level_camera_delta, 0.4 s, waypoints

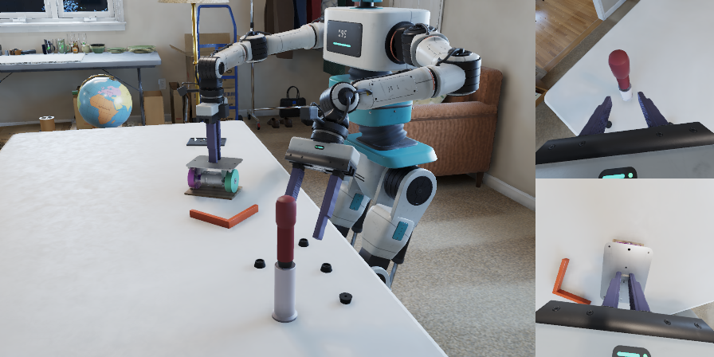R -155 463 1444, 1 100 1, 27 -1 96, 17. L 61 415 865, -30 82 -49, -85 0 52, 61. Base. Camera 572, 0 34 94, 100 0 0

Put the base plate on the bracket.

R500501500500500500519 L500500500500500500500 B500500500
